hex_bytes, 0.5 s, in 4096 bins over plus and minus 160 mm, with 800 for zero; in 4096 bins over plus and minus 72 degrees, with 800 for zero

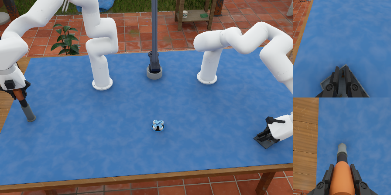R -623 855 874, 0 100 0, 97 0 25, 38. L 576 1009 732, -68 73 2, 3 0 100, 14. Camera 1045, 0 71 70, 100 0 0

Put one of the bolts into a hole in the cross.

800800800800800800AFD7E98158247F27FF810D79
